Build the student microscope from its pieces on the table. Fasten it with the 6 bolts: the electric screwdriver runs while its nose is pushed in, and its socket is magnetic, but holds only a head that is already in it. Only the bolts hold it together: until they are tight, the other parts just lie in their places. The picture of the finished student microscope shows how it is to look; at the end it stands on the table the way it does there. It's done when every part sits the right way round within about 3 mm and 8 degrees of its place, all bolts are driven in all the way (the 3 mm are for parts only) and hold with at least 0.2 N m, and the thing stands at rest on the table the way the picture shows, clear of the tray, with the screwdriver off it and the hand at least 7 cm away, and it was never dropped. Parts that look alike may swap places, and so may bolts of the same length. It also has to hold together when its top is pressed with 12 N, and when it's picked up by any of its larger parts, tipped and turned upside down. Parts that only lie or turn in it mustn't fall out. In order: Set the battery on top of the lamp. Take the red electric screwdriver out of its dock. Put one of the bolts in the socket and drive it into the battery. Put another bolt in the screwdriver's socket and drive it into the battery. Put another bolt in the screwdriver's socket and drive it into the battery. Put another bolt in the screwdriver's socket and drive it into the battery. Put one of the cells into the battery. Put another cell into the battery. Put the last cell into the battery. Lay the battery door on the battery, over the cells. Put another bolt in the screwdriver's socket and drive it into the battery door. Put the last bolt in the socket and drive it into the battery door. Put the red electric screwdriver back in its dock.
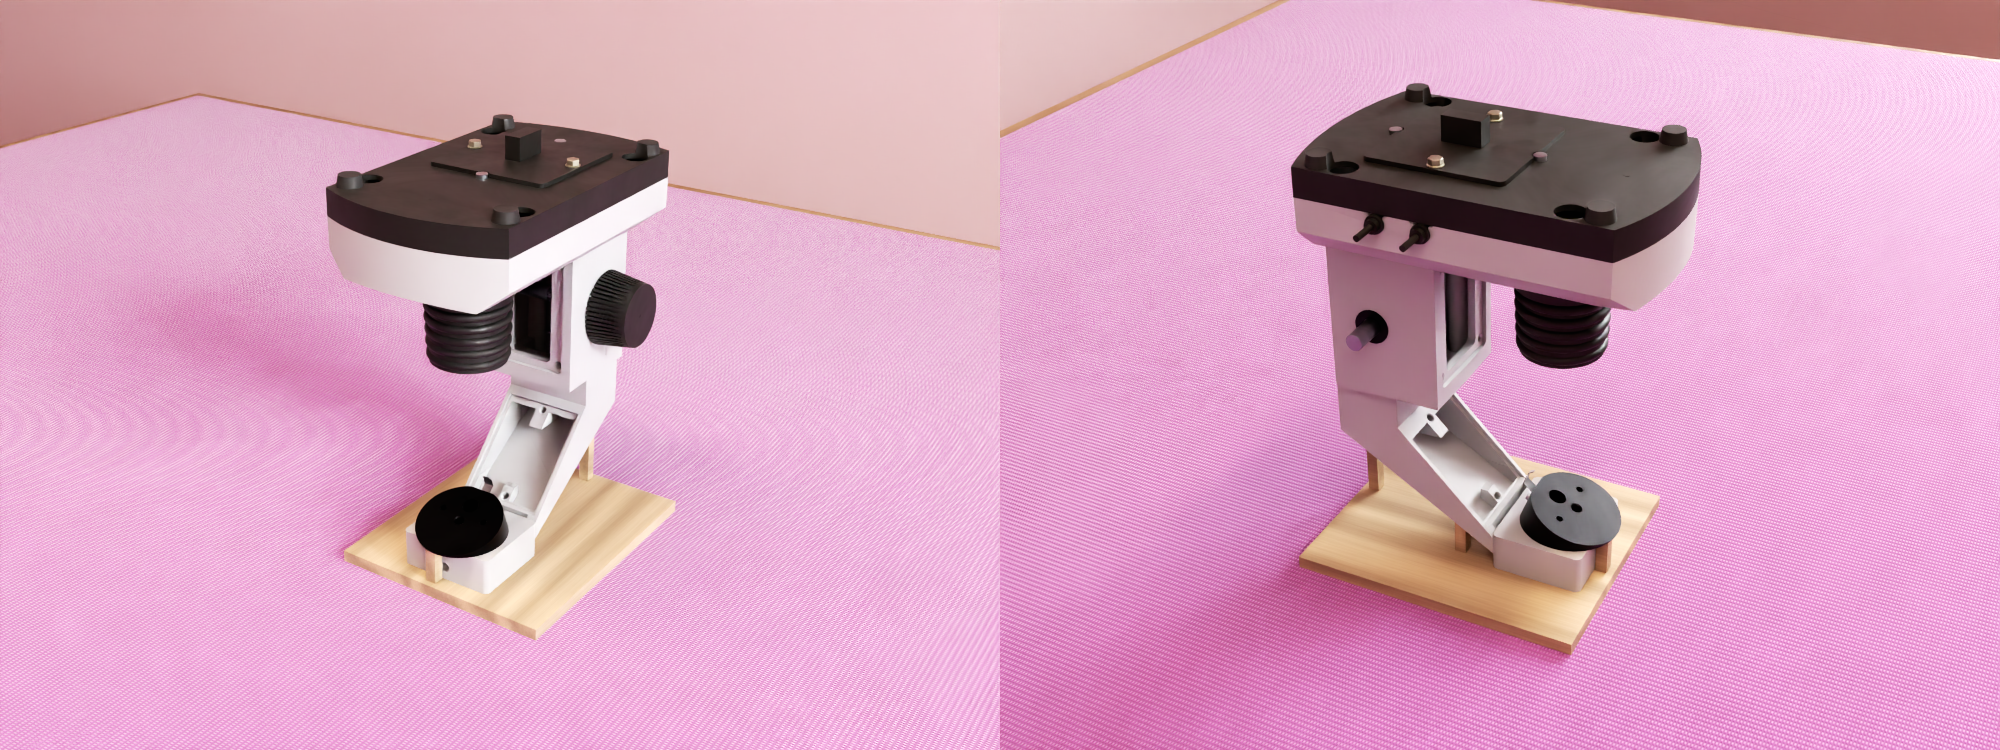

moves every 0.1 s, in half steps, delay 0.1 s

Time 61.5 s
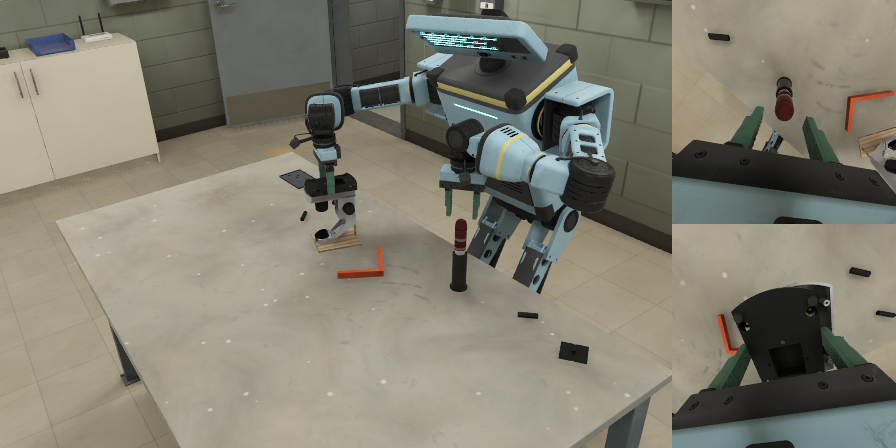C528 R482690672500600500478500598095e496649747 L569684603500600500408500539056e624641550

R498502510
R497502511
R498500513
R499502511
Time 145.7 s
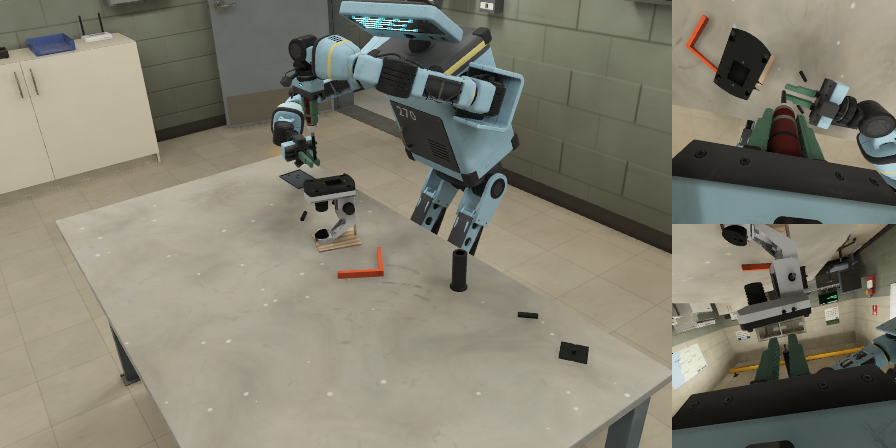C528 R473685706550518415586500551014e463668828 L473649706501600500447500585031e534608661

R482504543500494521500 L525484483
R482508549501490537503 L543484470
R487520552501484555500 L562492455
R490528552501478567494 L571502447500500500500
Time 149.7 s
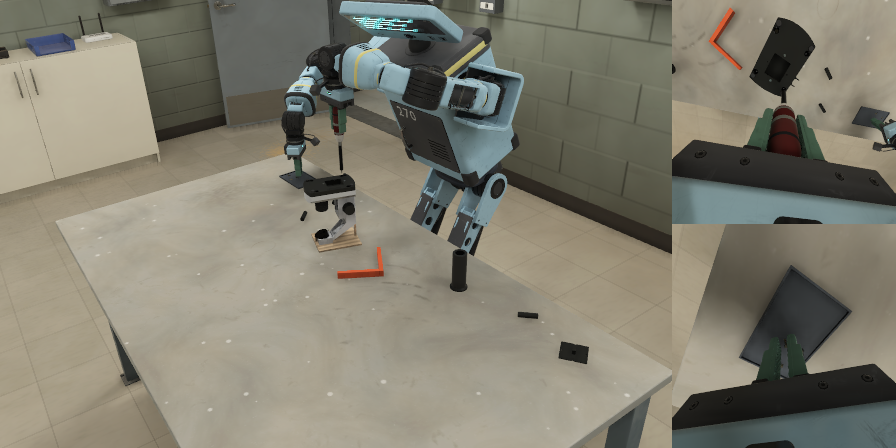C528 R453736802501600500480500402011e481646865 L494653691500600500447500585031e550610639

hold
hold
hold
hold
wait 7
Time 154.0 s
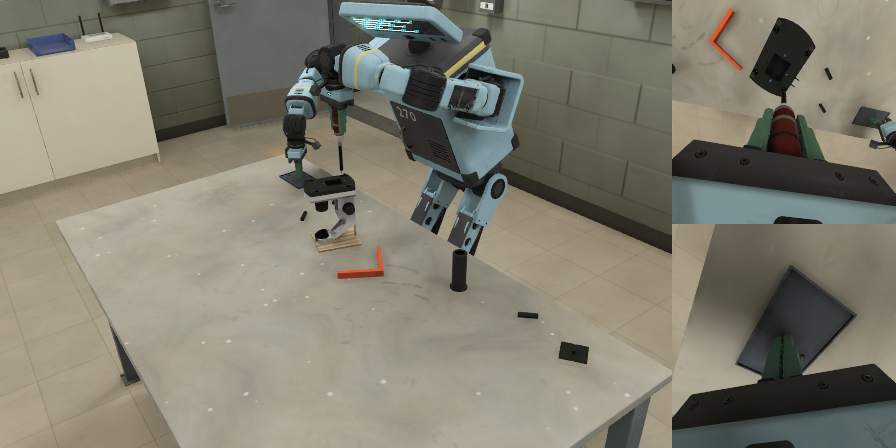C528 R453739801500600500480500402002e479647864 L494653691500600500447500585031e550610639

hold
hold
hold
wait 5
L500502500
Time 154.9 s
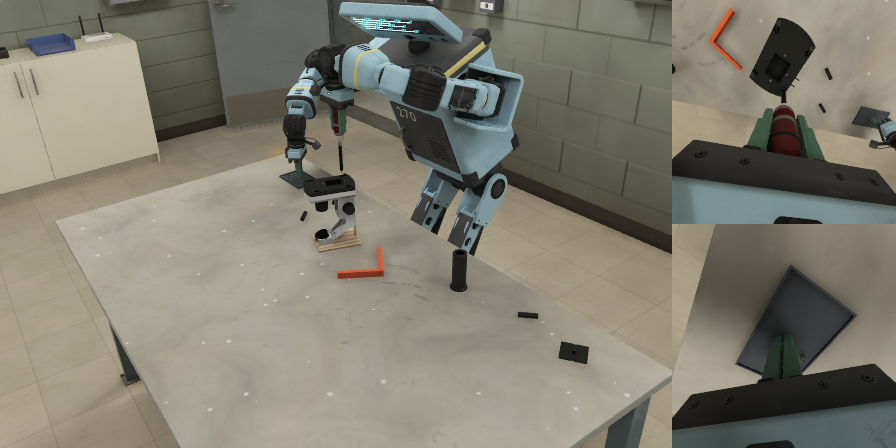C528 R453739801500600500480500402002e479647864 L494653691500600500447500585031e550610639

L500506500
L500510500
L500510500
L500510500
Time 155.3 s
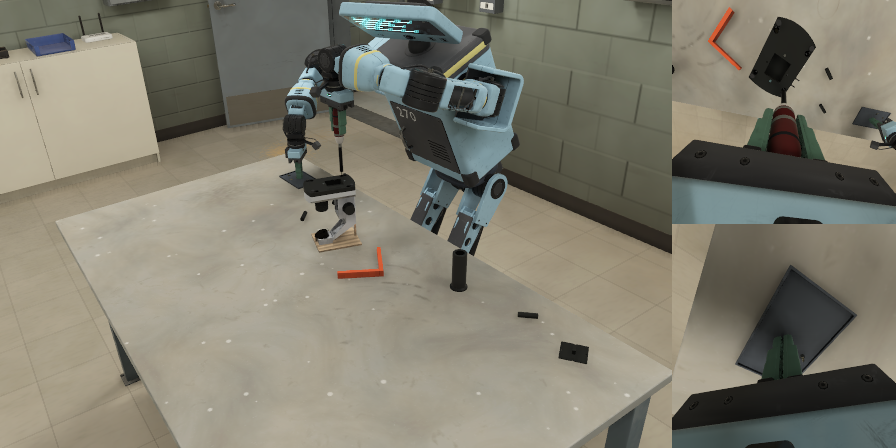C528 R453739801500600500480500402002e479647864 L494655691500600500447500585031e550611639

L500510500
L500510500
L500508500
L500508500
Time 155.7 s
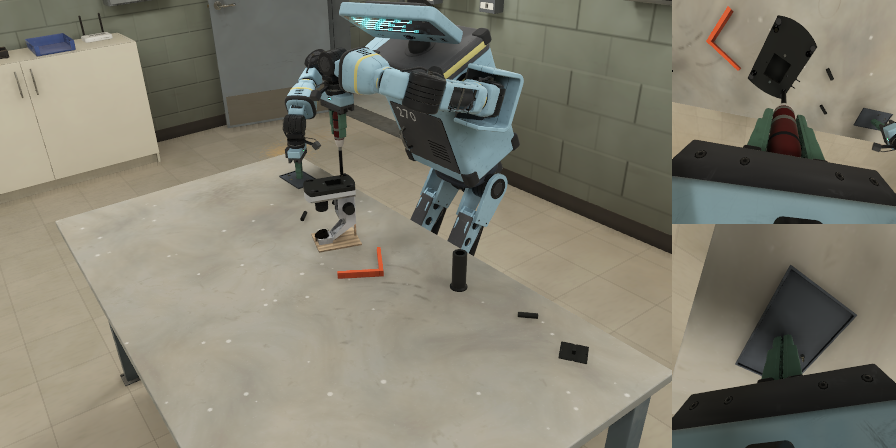C528 R453739801500600500480500402002e479647864 L494657691500600500447500585031e549612639

L500508500
L500508500
L500508500
L500506500
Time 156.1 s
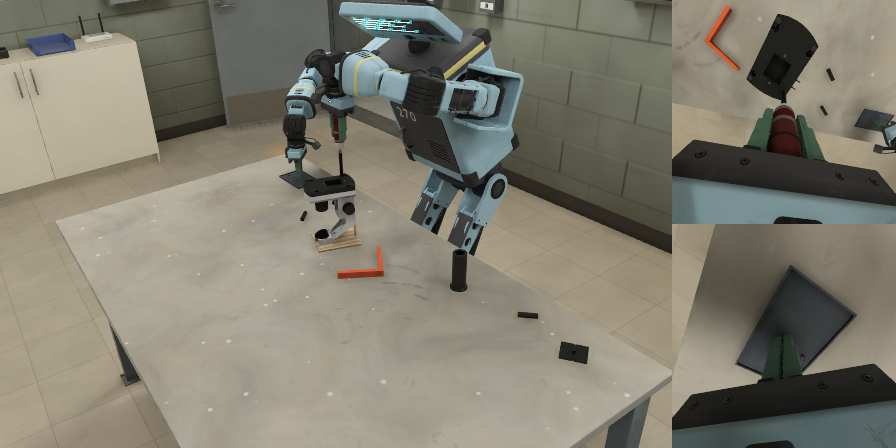C528 R453739801500600500480500402002e479647864 L494659691500600500447500585031e549614638

L500498500
hold
hold
hold
hold
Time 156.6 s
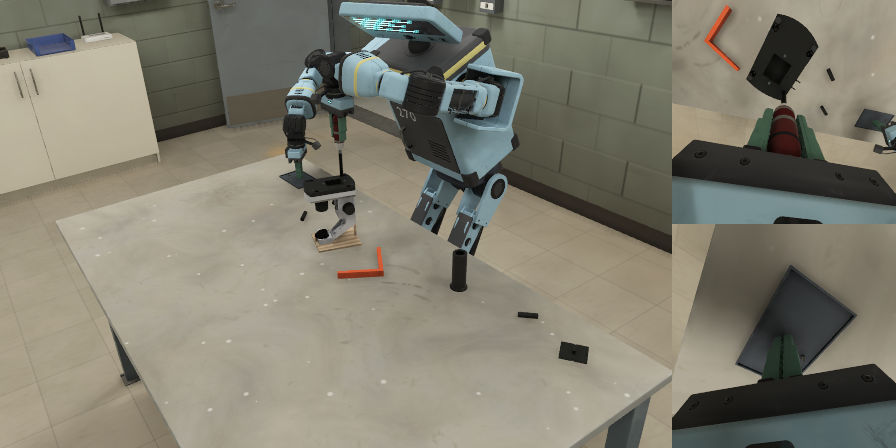C528 R453739801500600500480500402002e479647864 L494659691500600500447500585031e549614638

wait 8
L501500501
L501504501
L500508500
L500512500
L500514500
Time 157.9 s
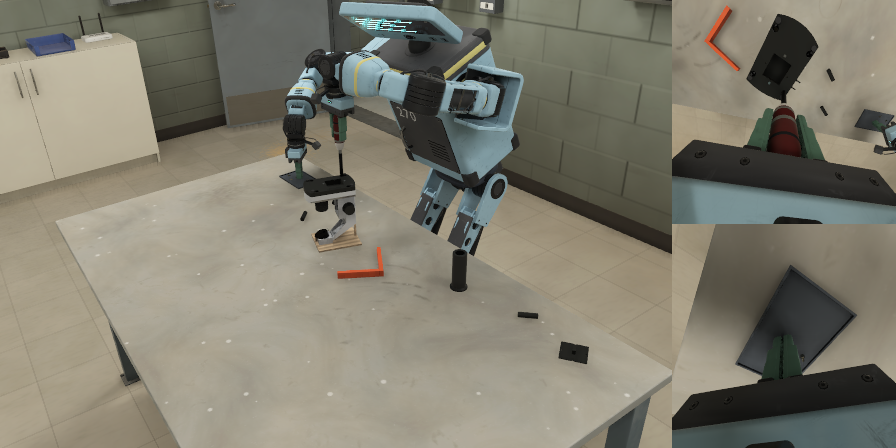C528 R453739801499600500480500402002e479647864 L494659691500600500447500585031e549614638

hold
L500510500
L500510500
hold
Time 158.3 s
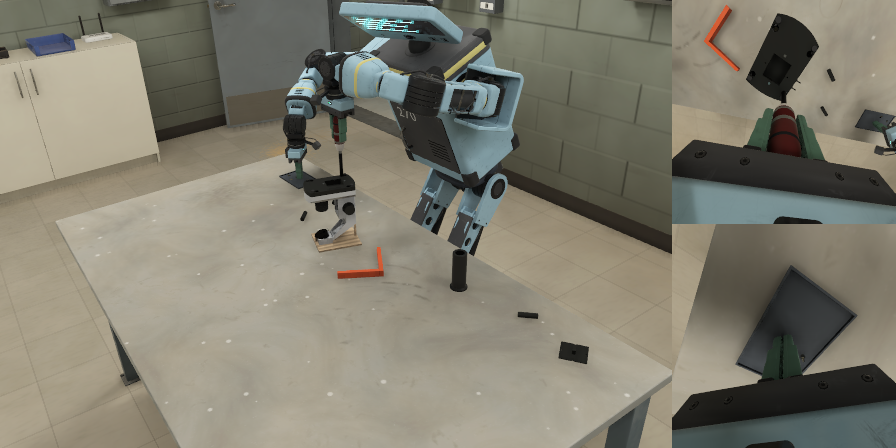C528 R453739801499600500480500402002e479647864 L494660691500600500447500585031e549614638

L500510500
hold
L500512500
hold
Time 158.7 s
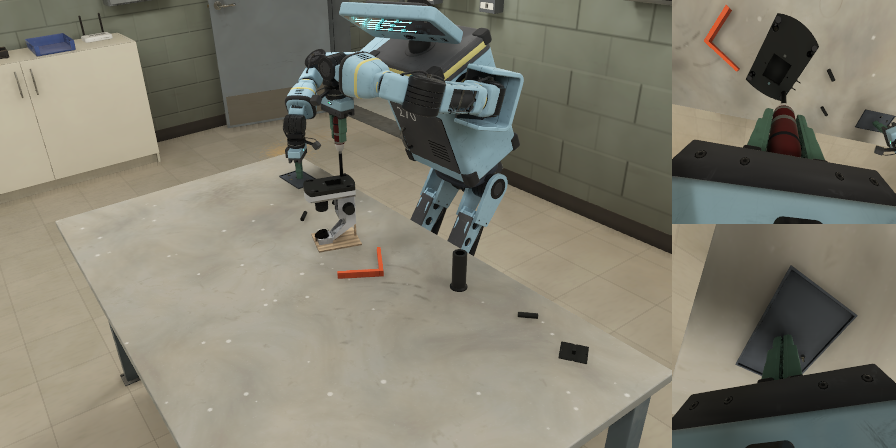C528 R453739801500600500480500402002e479647864 L494660691500600500447500585031e549614638

hold
hold
L500512500
hold
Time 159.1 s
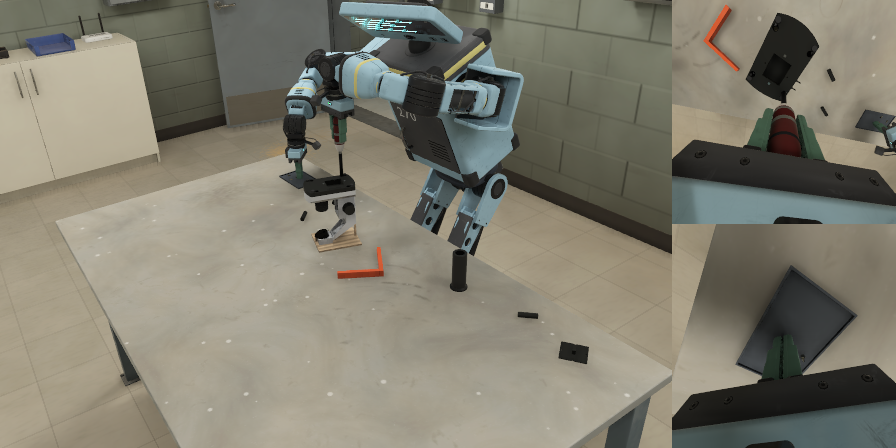C528 R453739801500600500480500402002e479647864 L494660691500600500447500584031e549614638

hold
L500512500
hold
L500512500
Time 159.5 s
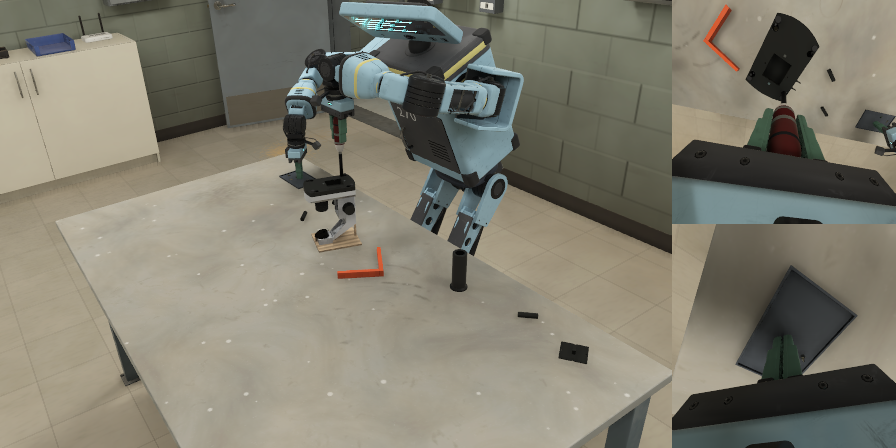C528 R453739801499600500480500402002e479647864 L494661691500600500447500584031e549614638

hold
L500512500
hold
L500512500
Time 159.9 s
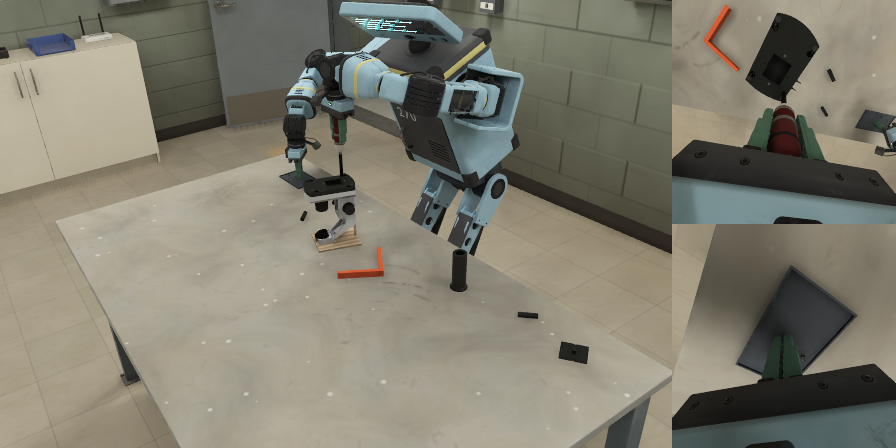C528 R453739801499600500480500402002e479647864 L494661691500600500447500584031e549615638

hold
hold
hold
hold
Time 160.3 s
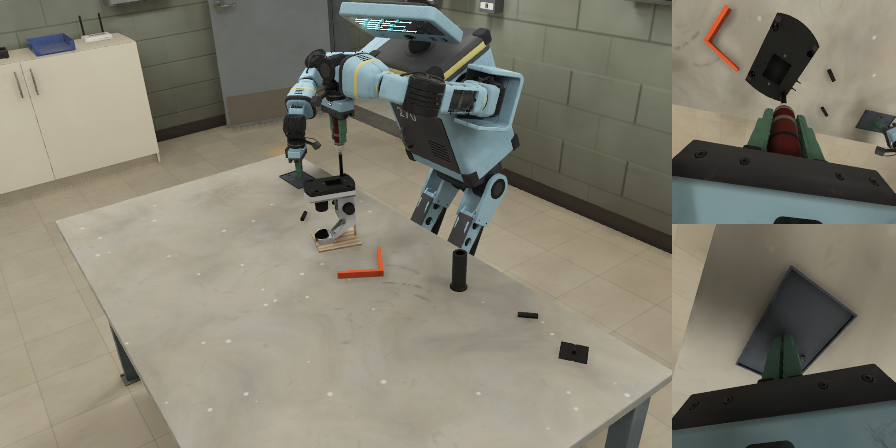C528 R453739801499600500480500402002e479647864 L494661691500600500447500584031e549615638

hold
hold
hold
hold
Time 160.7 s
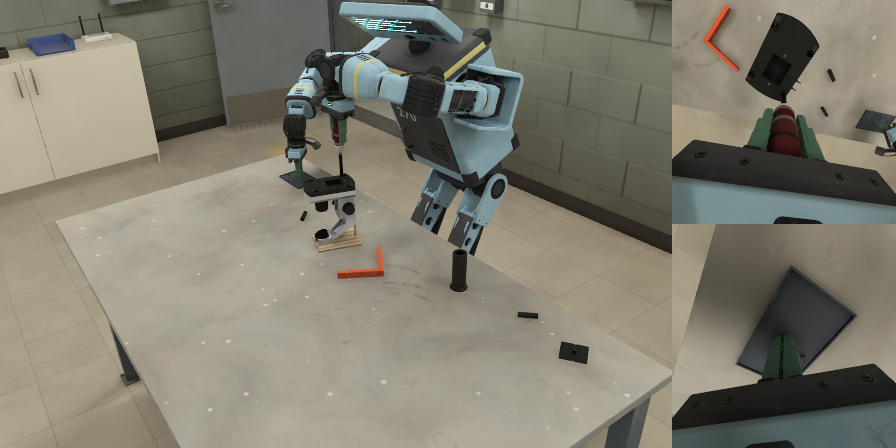C528 R453739801499600500480500402002e479647864 L494661691500600500447500584031e549615638

hold
hold
hold
hold
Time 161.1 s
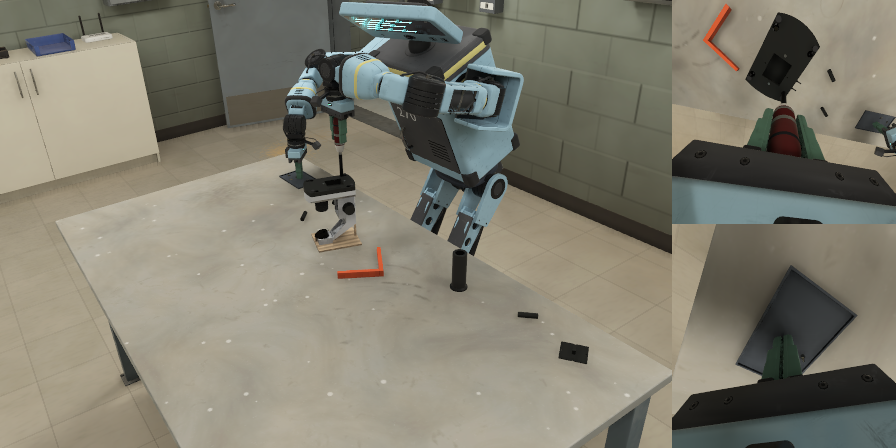C528 R453739801499600500480500402002e479647864 L494661691500600500446500584031e549615638

hold
hold
hold
hold
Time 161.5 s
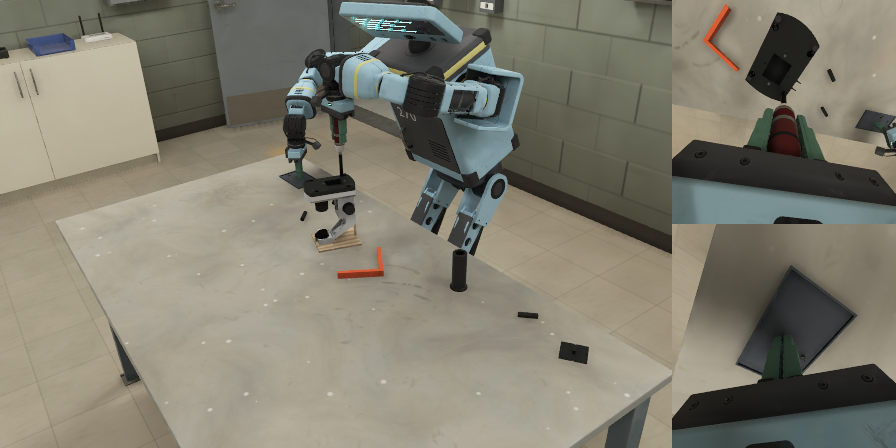C528 R453739801499600500480500402002e479647864 L494661691500600500446500584031e549615638

hold
hold
hold
hold
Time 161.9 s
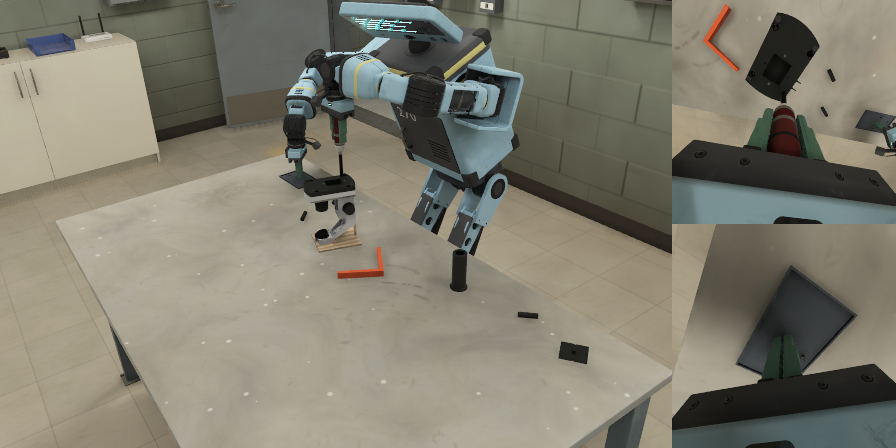C528 R453739801499600500480500402002e479647864 L494661691500600500446500584031e549615638

hold
hold
hold
R500496500500500500490 L500508500
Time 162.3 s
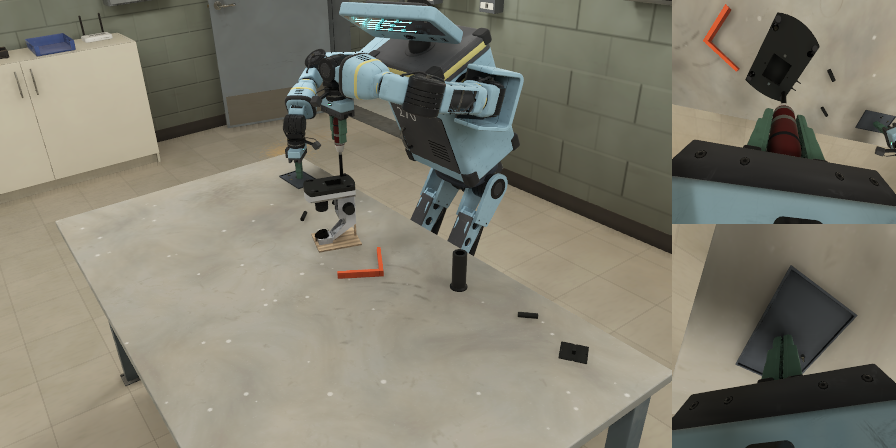C528 R453739801499600500480500402002e479647864 L494661691500600500446500584031e549615638

R500488500 L500506500
R500478494500506500500 L500500500
R501470489500514500500 L500492500
R503466476500528500500 L500482500
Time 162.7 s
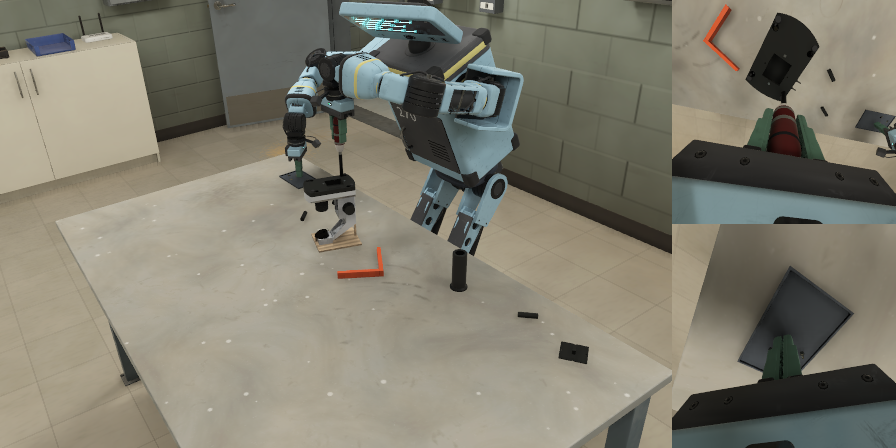C528 R453736801499600500478500402002e480646864 L494660691500600500446500584031e549614638

R502468460500546500500 L500466500
R504474451500558500500 L493452507
R503476446500564500500 L479450516
R504478445499568499500 L462456529
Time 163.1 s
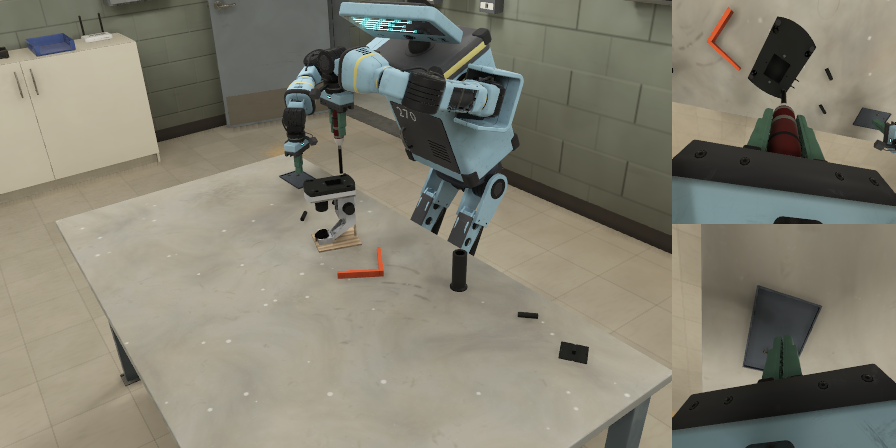C528 R454730793499600500449499414002e477647862 L493654691500600500447500585031e549612639

R504478445499570499500 L442466541
R504478445500568500500 L432474547
R505478442500568500500e468506459 L432480547
R505478442500570500500 L444486539
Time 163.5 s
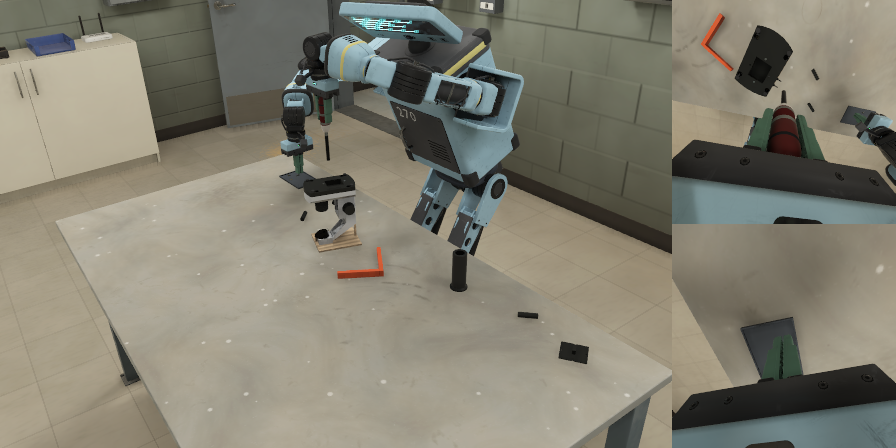C528 R455725782499600500414500449002e471650854 L482646699501600500447500585031e540608651

R503478444500570500500 L462490526
R506478444499570499500 L478494514
R507478442495568497500
R506478441489568491500
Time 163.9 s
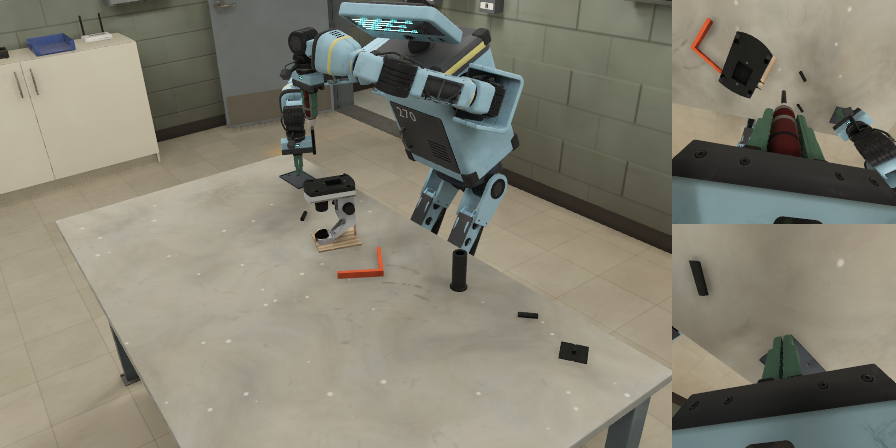C528 R456720769500600500400500498002e465652845 L473644705500600500447500585031e534607662

R508476440484570485500
R509476438480570478500e492502485
R509476435475568472500 Le501494501
R509474435472566466500
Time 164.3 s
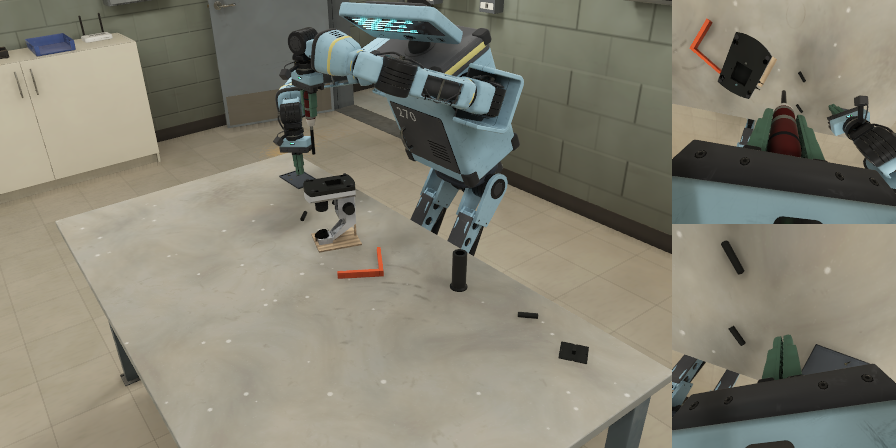C528 R457715756508599488413513547002e463653839 L473644705500600500447500585031e534607662

R511474434474566462500
R511474434478564458500
R509472435480562454500
R511472437482558449500
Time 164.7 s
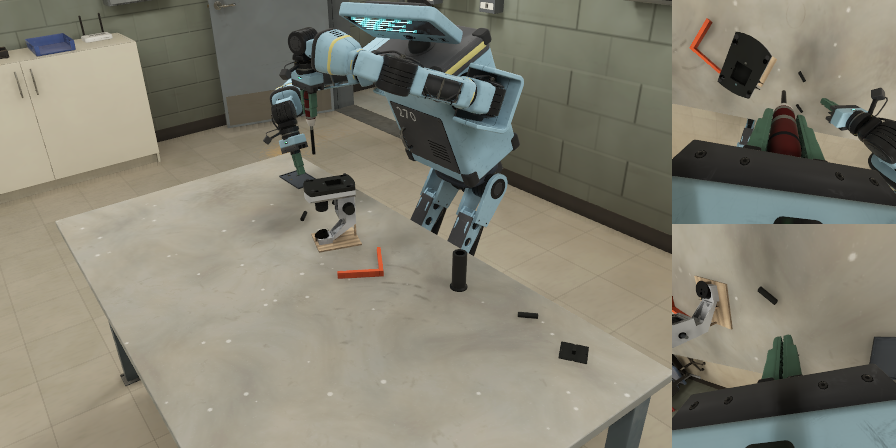C528 R460709742522590463452543577002e462655838 L473644705500600500447500585031e534607662

R511470437485556447500
R512470438488552441500
R516468443489550440500e499514487
R521466446491546436500
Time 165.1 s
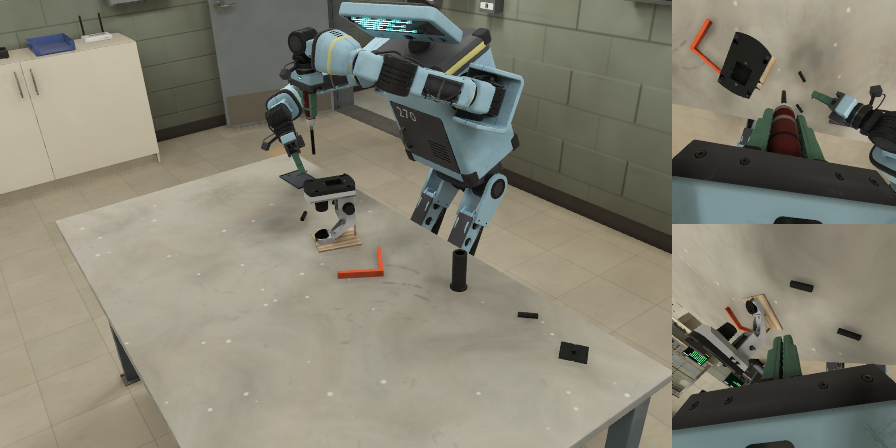C528 R462703728535573442508560580002e462660835 L473644705500600500447500585031e534607662

R526462448492542434500
R528462451494538430500
R528460451494532427500
R527462452495528429500
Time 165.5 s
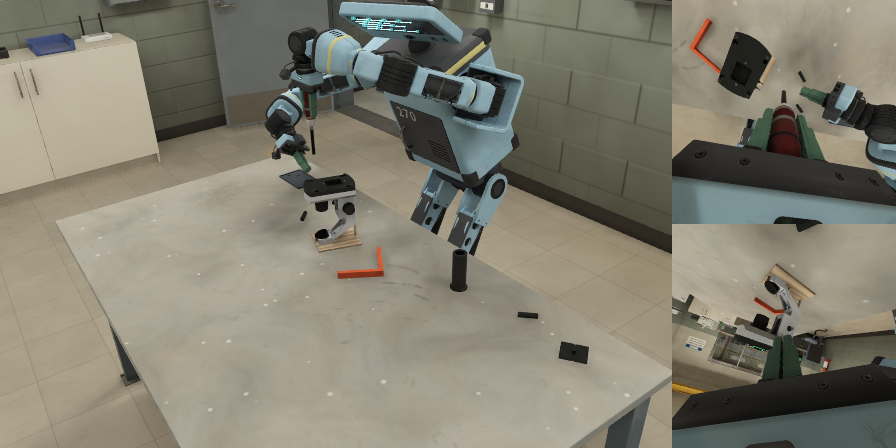C528 R467695717545549425559546566002e463664833 L473644705500600500447500585031e534607662

R527464455498522432500
R523468463499516442500
R517478474498510456500
R509488484499506474500
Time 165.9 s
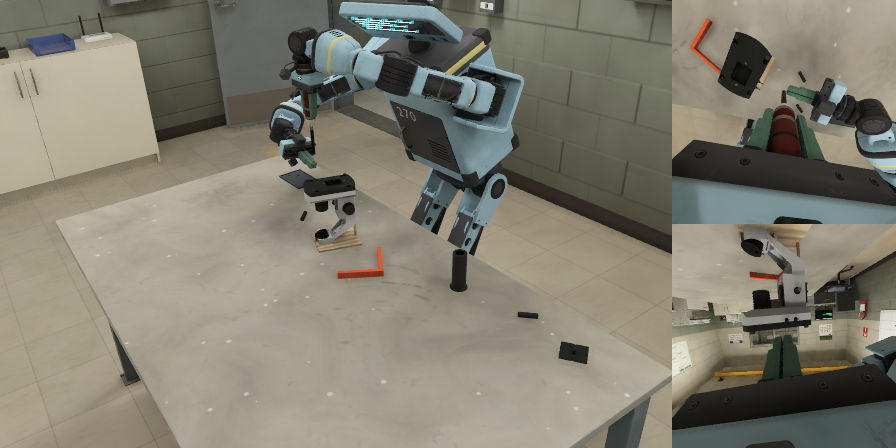C528 R473687708550524417584510553002e464670828 L473644705500600500447500585031e534606662

hold
R500498500500502497500
hold
hold
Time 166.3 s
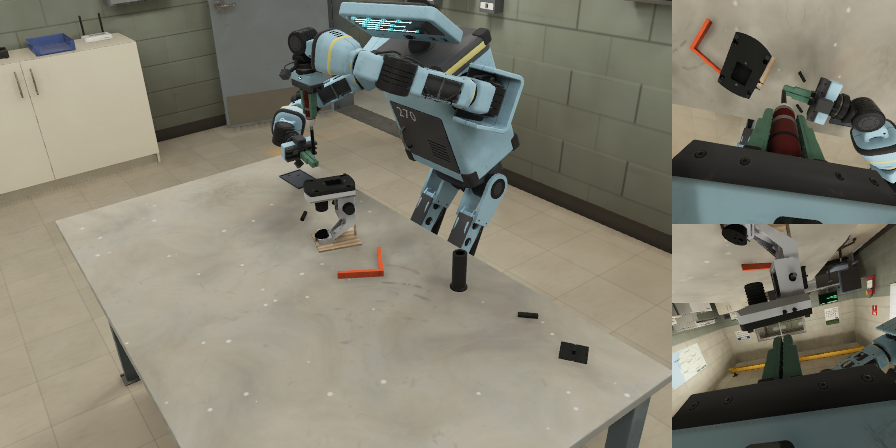C528 R474685706550518415586500550002e464673827 L473644705500600500447500585031e534606662

hold
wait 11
L501502501
L501506501
L501510501
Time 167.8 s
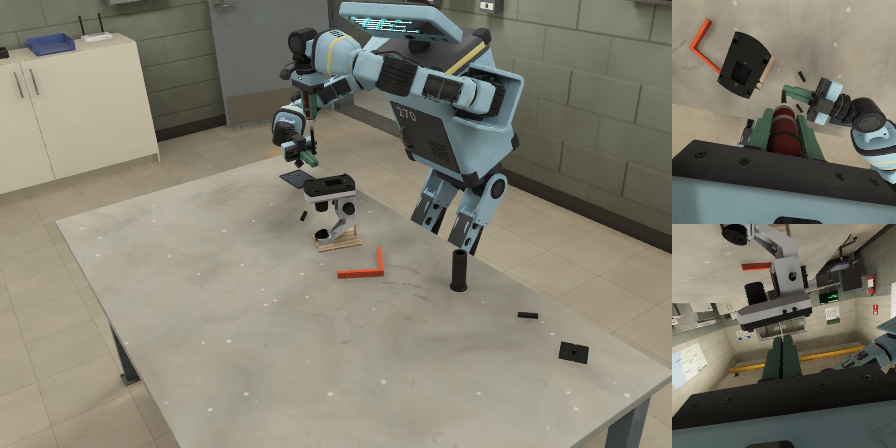C528 R474685706549518415586500550002e465672827 L473645706500600500447500585031e534607662

L503510500
L503510500
L501508501
L500508500501500499500
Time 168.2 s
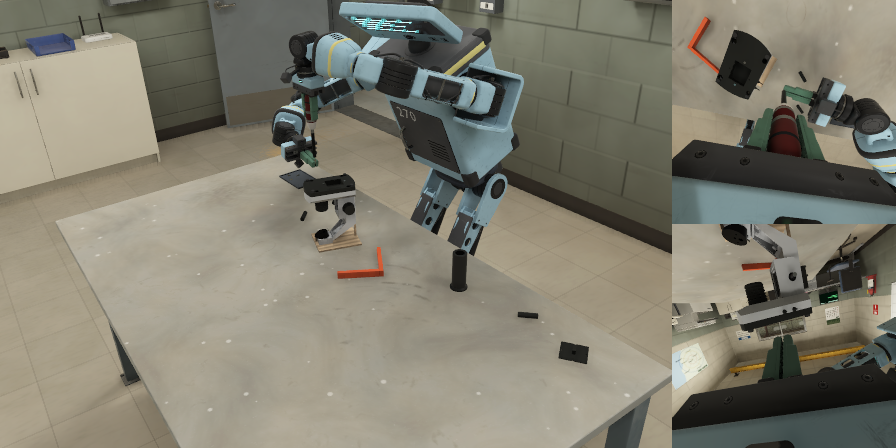C528 R474685706549518415586500550002e465672827 L473647706500600500447500585031e534608661

L500510500
L500510500
L500510500
L500498500
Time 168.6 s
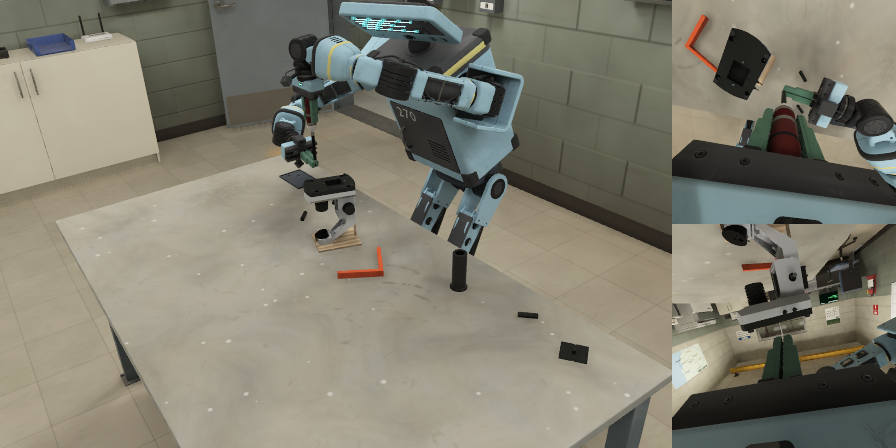C528 R474686706549518415586500550002e465672827 L473649706501600501447500585031e534609661

hold
hold
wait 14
L499500499
L497500497
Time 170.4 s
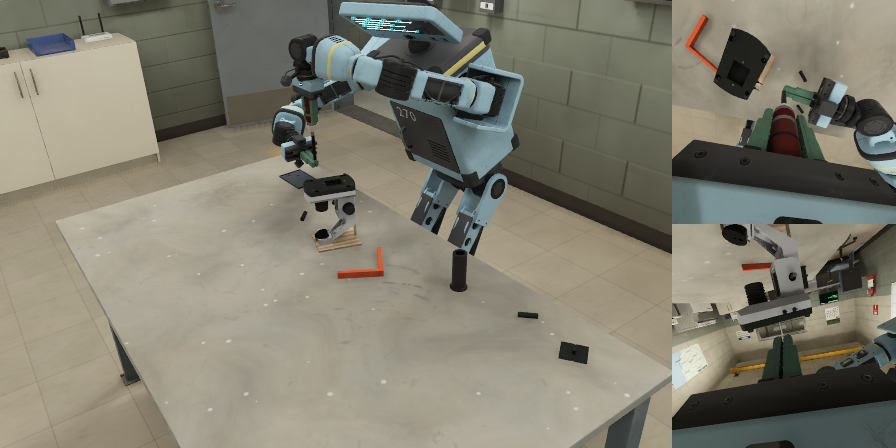C528 R474685706549518415586500550002e464672827 L473649706501600501447500585031e534609661

L500500497
L504500499
hold
L503500503
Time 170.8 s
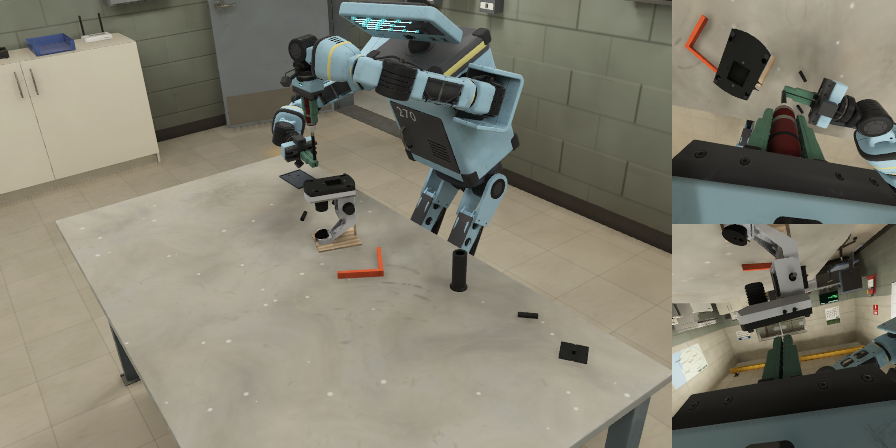C528 R474685706550518415586500550002e464672827 L473649705500600501447499585031e534609660

L498498504
L496498504
L497500500500480500500
L501502499500452500500
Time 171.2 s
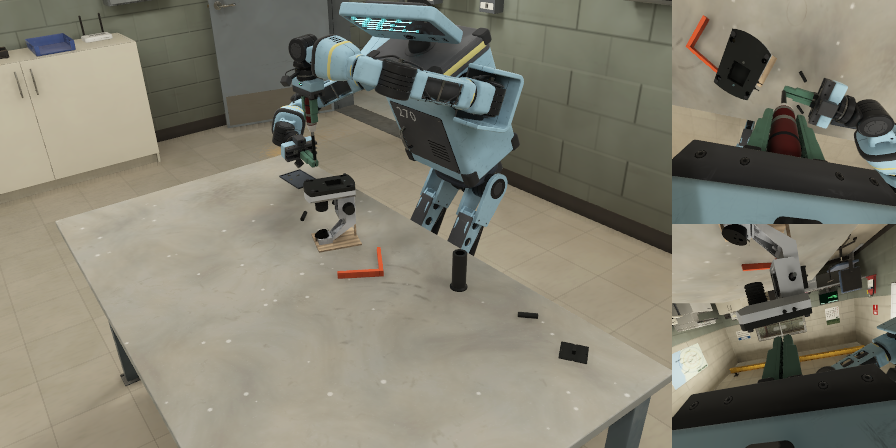C528 R474685706549518415586500550002e465672827 L473649706501600500447500585031e534609661

L503502497501434501500
L501500499500430500500
L500500500500430500500
L501500501500430500500
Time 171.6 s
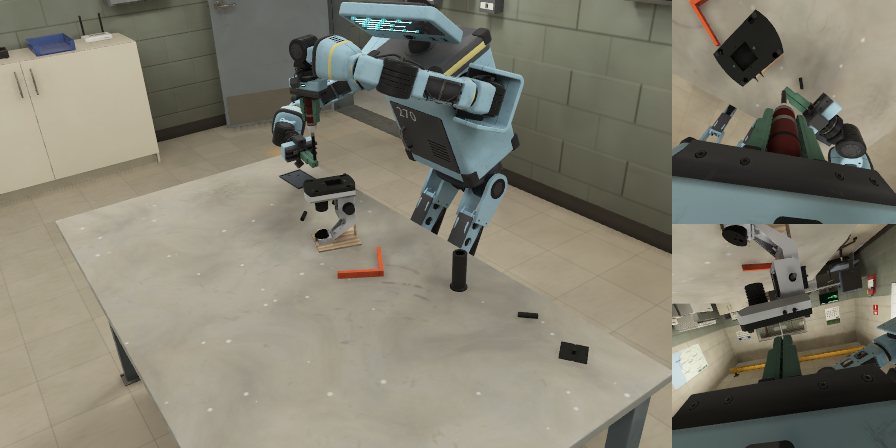C528 R474686706549518415586500550001e465672827 L473649705500600501416500555031e535608661

L501500501500430500500
L503500500500430500500e507484499
Re500500500 L503500500501430501500
L500498500501432501500e507484502
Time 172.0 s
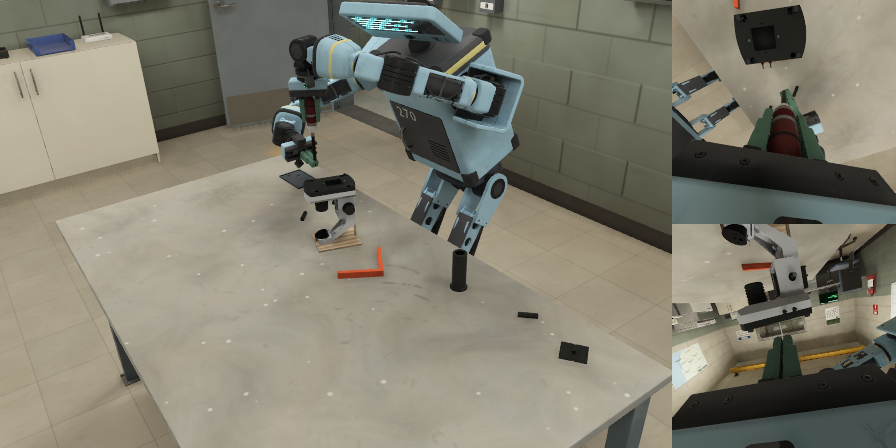C528 R474685706550518415586500550001e465672827 L473650705500600500400500505031e535606661

L500504500501458499500
L499490501499494501500
L501500501500510500500
L500500500500508500500
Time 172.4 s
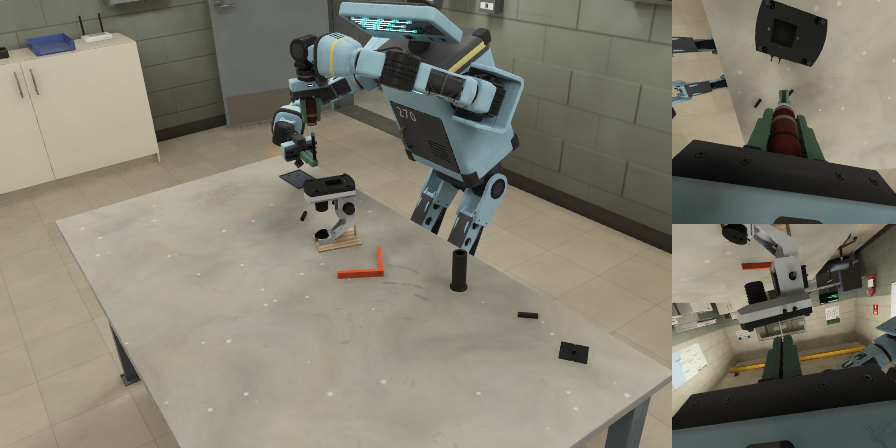C528 R474685706549518415586500550002e464672827 L474650705500600500403500476031e536604661

hold
L500500500
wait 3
L500498500
L500496500
hold
